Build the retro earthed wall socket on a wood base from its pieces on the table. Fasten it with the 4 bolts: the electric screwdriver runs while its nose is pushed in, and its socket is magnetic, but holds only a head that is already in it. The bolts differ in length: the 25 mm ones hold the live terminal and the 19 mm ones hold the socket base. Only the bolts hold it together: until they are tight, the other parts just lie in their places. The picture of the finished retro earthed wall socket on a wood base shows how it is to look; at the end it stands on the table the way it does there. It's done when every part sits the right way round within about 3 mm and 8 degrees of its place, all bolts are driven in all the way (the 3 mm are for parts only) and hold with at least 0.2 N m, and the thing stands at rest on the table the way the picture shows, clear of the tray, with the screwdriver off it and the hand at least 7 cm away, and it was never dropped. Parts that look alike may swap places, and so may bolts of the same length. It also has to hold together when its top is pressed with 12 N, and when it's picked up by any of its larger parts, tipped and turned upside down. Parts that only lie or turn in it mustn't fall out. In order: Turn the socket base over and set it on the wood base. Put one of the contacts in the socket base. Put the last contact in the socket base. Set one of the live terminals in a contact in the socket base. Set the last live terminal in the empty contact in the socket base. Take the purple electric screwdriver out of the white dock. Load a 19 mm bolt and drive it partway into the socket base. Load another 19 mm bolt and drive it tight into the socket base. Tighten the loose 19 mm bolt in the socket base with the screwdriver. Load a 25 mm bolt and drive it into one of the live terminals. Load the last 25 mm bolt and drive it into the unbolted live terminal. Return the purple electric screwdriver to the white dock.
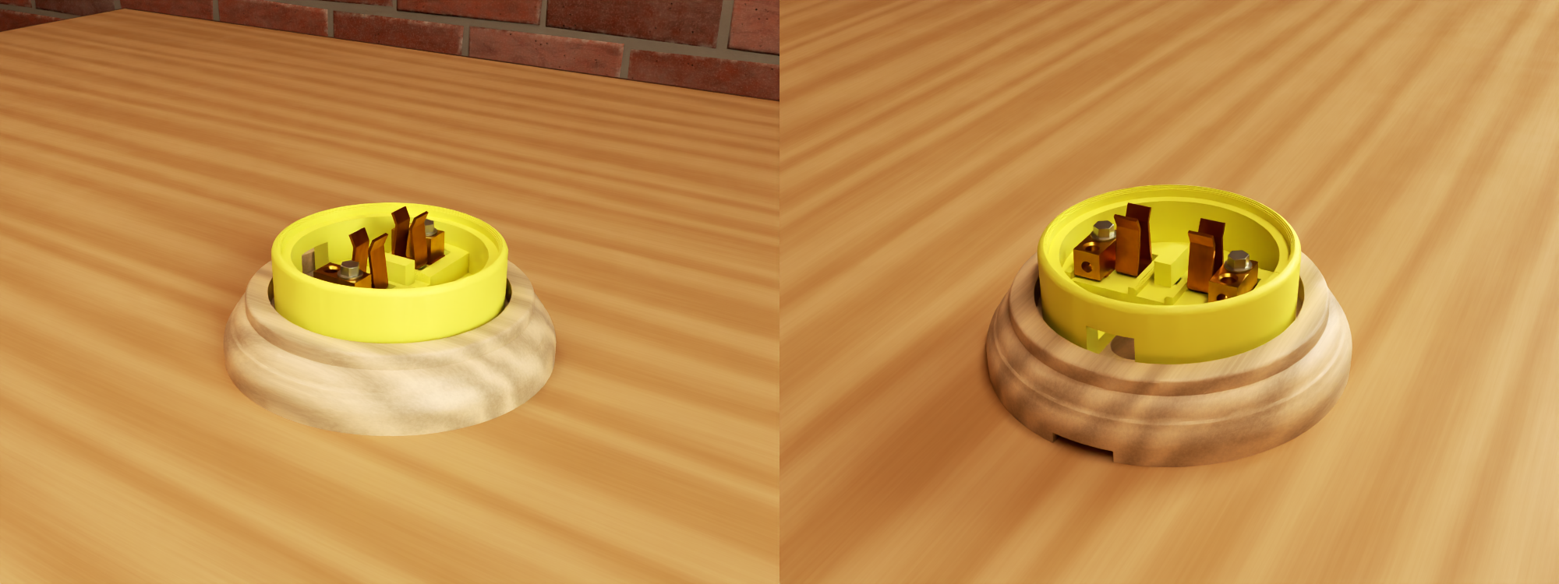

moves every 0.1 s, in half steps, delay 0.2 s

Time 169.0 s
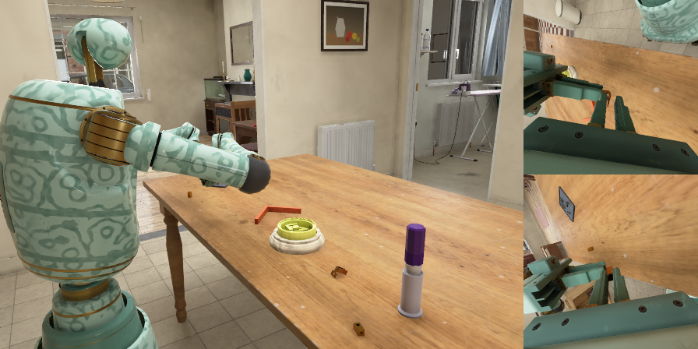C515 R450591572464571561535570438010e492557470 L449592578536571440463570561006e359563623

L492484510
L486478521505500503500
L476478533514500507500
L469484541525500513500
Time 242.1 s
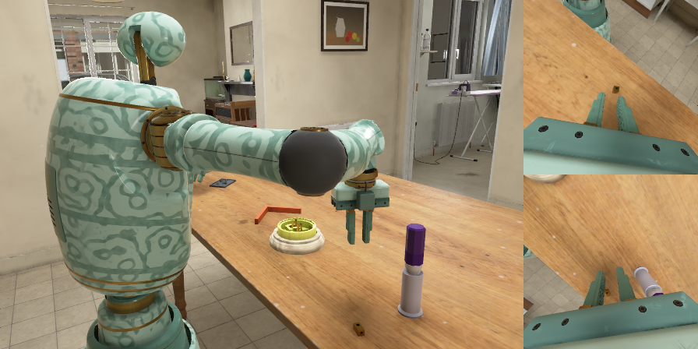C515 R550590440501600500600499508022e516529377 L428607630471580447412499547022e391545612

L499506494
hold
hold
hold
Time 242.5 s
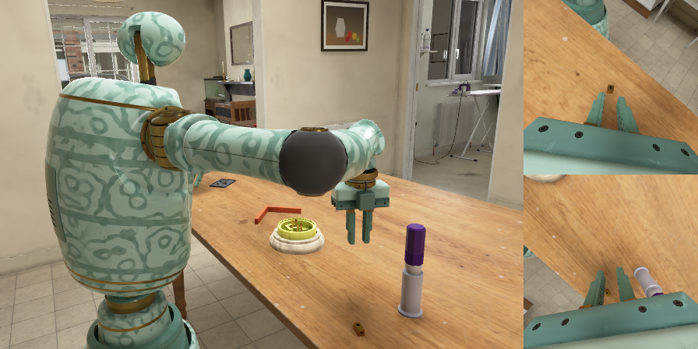C515 R549590440501600500600499508022e516529377 L427610629470580448412498547022e390545612

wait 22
L498502498
L495510493500498500500
L491518485500496500500
L490524480500496500500
L490526480
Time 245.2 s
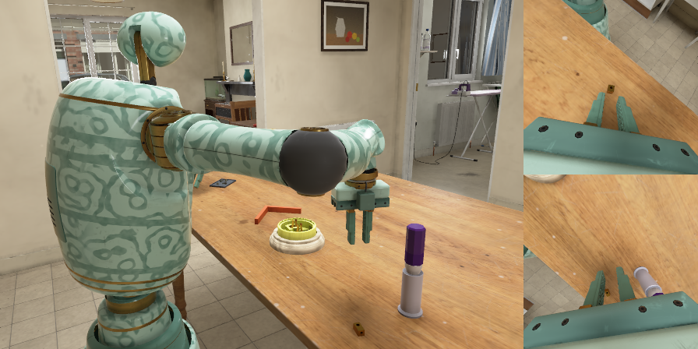C515 R550590440501600500600499508022e516529377 L426612628471580447411498547022e388546612

L493522483500498500500
L496514491
L497506495
hold
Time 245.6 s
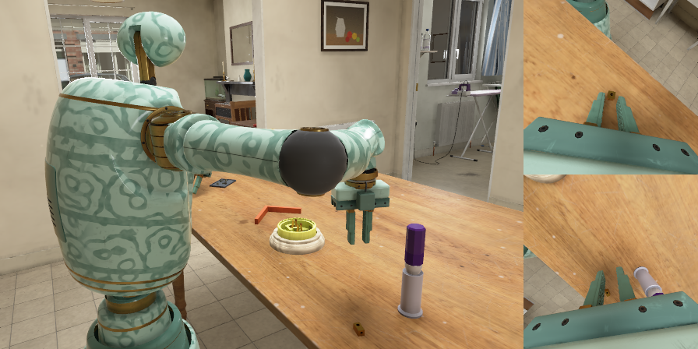C515 R549590440501600500600499508022e516529377 L424617624472580447411498545022e386547611

hold
L500498500500500500486
hold
L500500500
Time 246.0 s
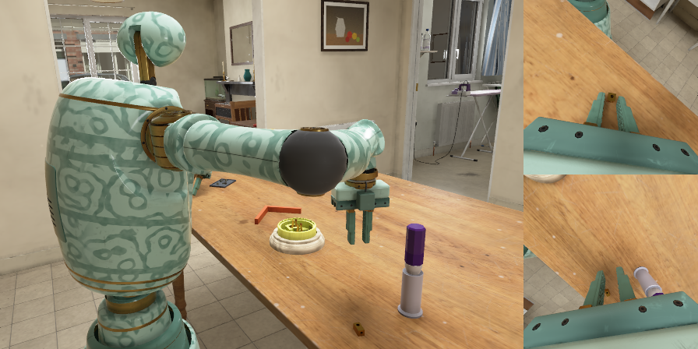C515 R549590440501600500600499508022e516529377 L424617624472580447411498545017e386547611

hold
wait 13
L500494500
L500480500
L505466495507496507500
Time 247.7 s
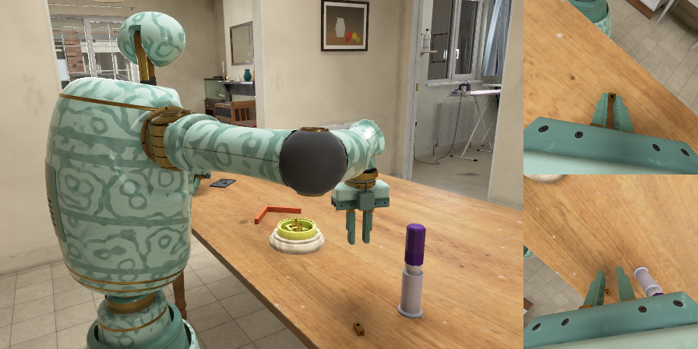C515 R549590440501600500600499508022e516529377 L424617624472580447411498545012e386547611

L520458478523484522500
L533460463540474535500
L542468453551466543500
L545478448560460543500
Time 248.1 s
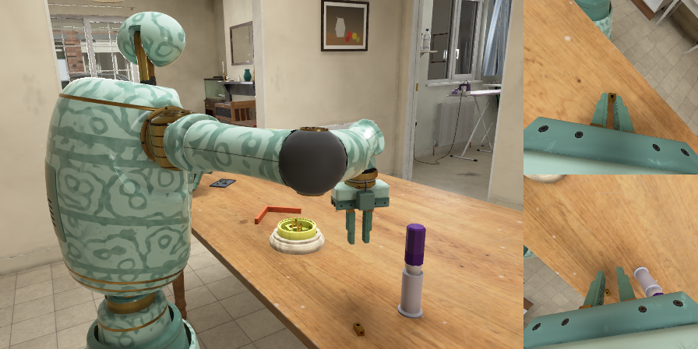C515 R549590440501600500600499508022e516529377 L428609620465583457408479534012e385543612

L546488446565458540500
L548494446568458535500
L550498445571458531500
L550500445574458524500
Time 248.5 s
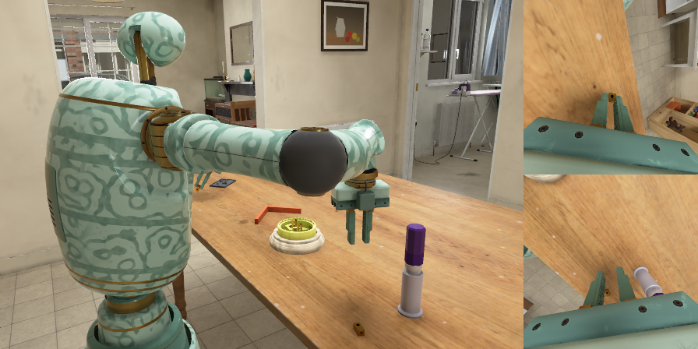C515 R549590440501600500600499508022e516529377 L438606609449585483415448490012e395542613

L548502446575460520500
L546504446576462515500
L547510448578462511500
L547518448578464505500
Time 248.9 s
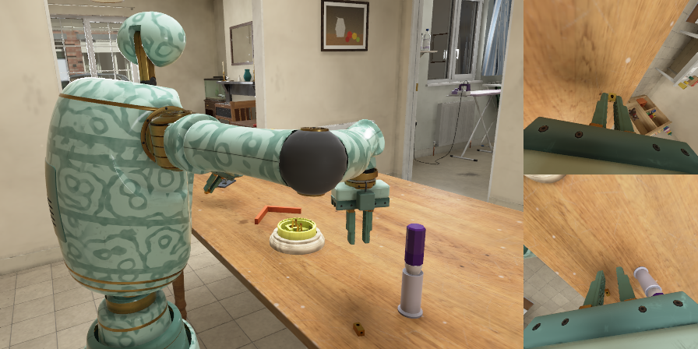C515 R549590440501600500600499508022e516529377 L448606597437577512433455441012e417539612

L545526450577470499500
L537532458565476497500
L521532473540486496500
L507528486516494497500
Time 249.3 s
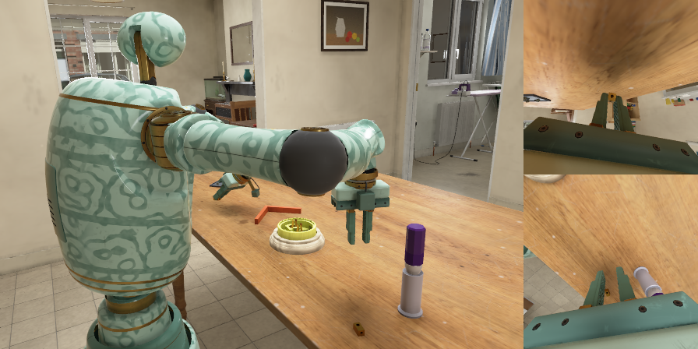C515 R550590440501600500600499508022e516529377 L456610588431564534449490415012e439537604

R498498500
hold
hold
L500500500500500500500
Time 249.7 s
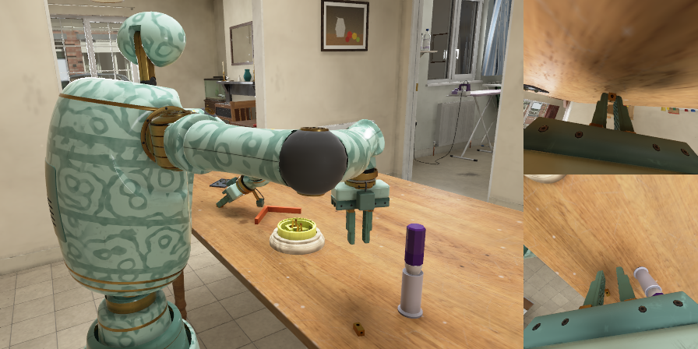C515 R550590440501600500600499509022e516529377 L458615585430561538453501412012e448539597

hold
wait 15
L500500500
L500504500502500500500
L500508500
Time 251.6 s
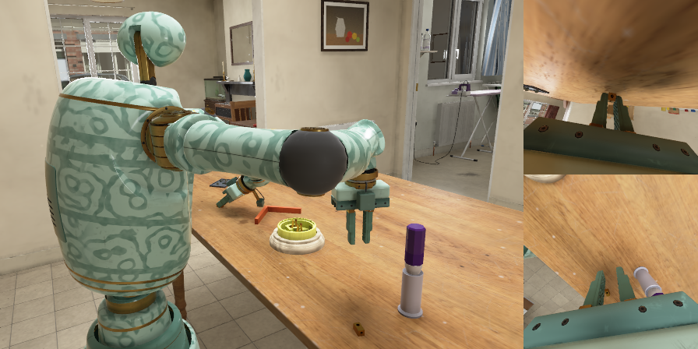C515 R550590440501600500600499508022e516529377 L458615585430560538453501412012e448540597

L500508500
L500506502500498500500
hold
hold
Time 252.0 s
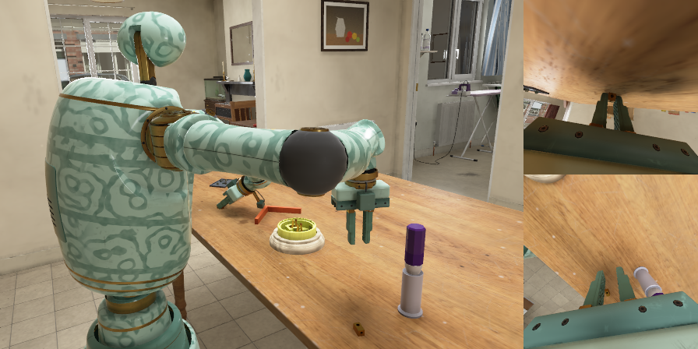C515 R550590440501600500600499508022e516529377 L458617585430560538453502412012e448541597

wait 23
L498502500500500500514
L498502500500500500509
hold
hold
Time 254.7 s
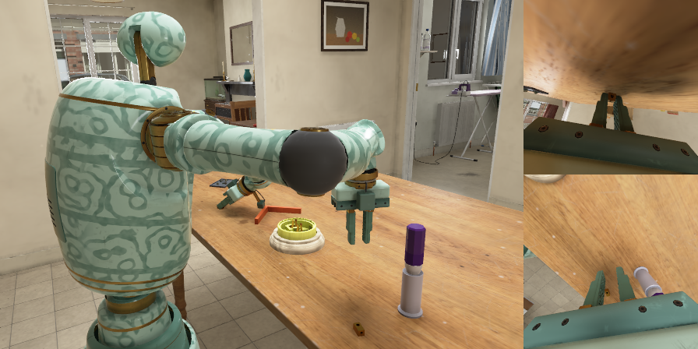C515 R550590440501600500600499508022e516529377 L458617585430560538454502411022e448541597

L500500500
L507492495
L516480489498502498500
L516466489477518496500e481486518
Re500492500 L507454493451538491512
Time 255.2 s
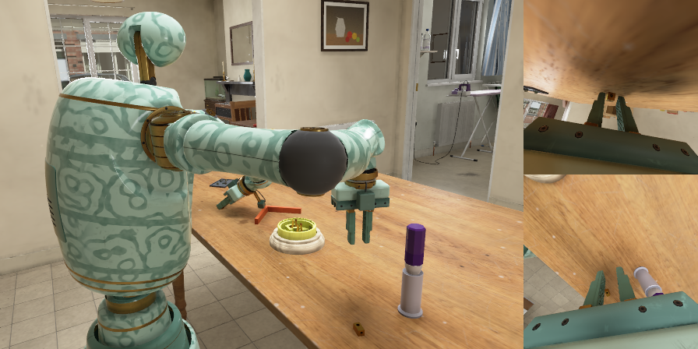C515 R550590440501600500600499508022e516529377 L460615584430560538453501412021e449540596

L496458499438554488500
L492470502436562486500
L492484500438568484500
L494488501441570481500
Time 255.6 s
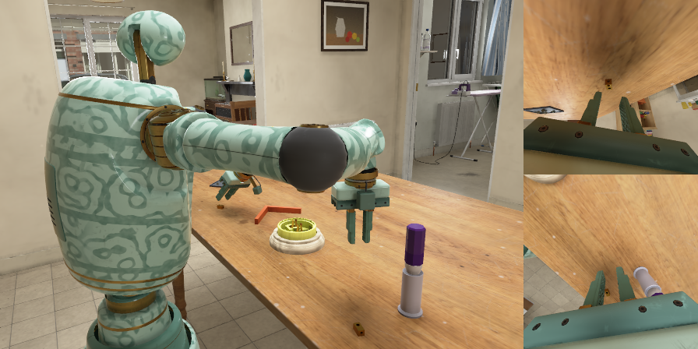C515 R549590440501600500600499509022e516528377 L460607584448579532426476438033e434539606

L492492502449572478500
L490496502454576474500e391544516
L492504500458578474500
L492514500464576472500
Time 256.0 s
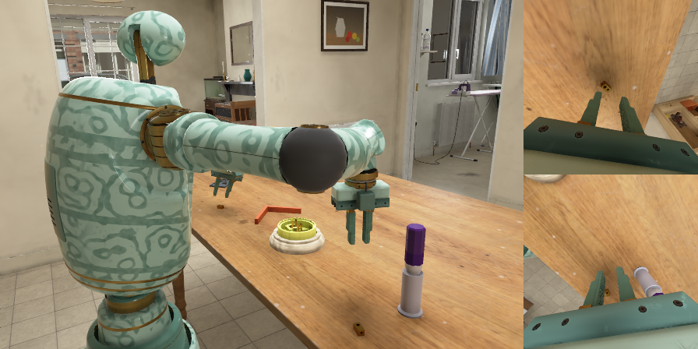C515 R549590440501600500600499508022e516528377 L459606584475595518403476495033e411547611

L494518501472564473500
L494518501481548477500
L498512500489528488500
L500506498497512495500
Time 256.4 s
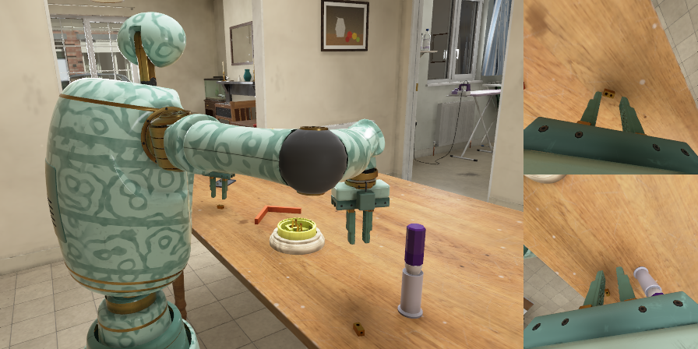C515 R549589440501600500600499508022e516528377 L458609584498600503409497542033e393551611

hold
hold
hold
hold
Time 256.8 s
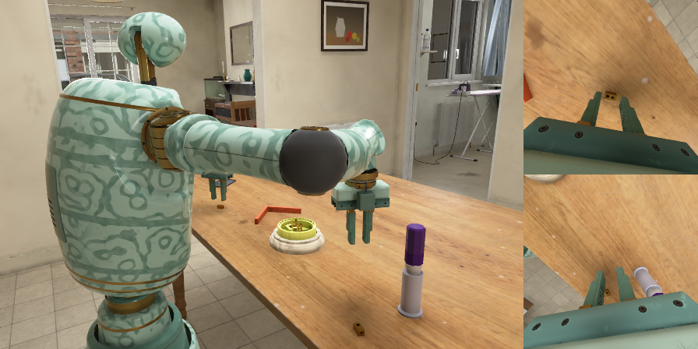C515 R550590440501600500600499508022e516528377 L458610584501600502411500547033e391551611

L500498500
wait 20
L498500500
L498508500
L498518498498500500500
L498526498
L498530500
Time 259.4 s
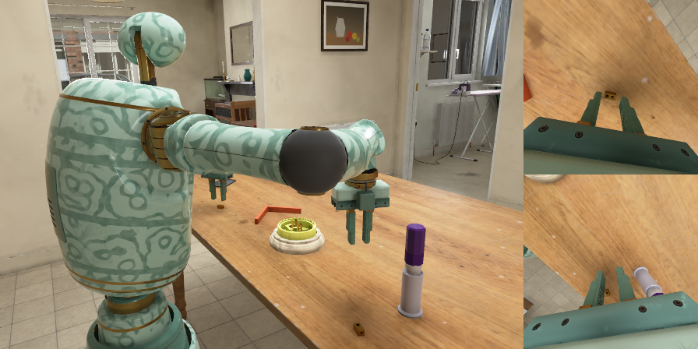C515 R550590440501600500600499508022e516528377 L458611584500600502411500546033e391552611

L498526500
L500518500
hold
L500502500
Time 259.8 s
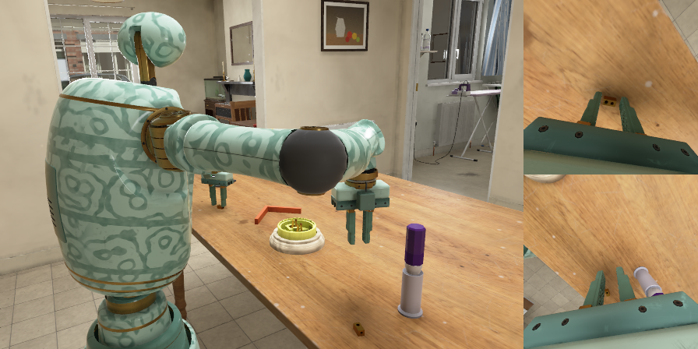C515 R550590440501600500600499508022e516528377 L458617584500600501412500547033e391554610

hold
L498500498500498500484
hold
hold
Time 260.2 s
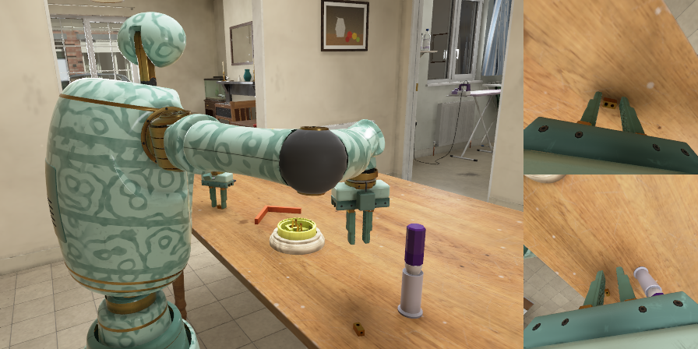C515 R550590440501600500600499508022e516528377 L458617584500600501411500546032e391554610

L500498500
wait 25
L500492500
L500478500
L507460493500498500500
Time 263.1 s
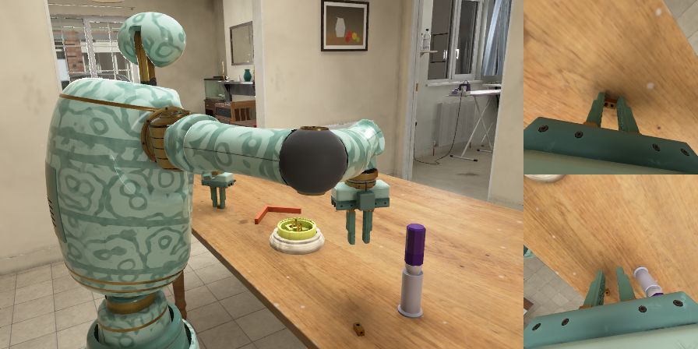C515 R550590440501600500600499508022e516529377 L458617584500600501411500546023e391554610

L524448475500492500500
L542446453500486500500
L557452438500480502500
L565460426500476502500
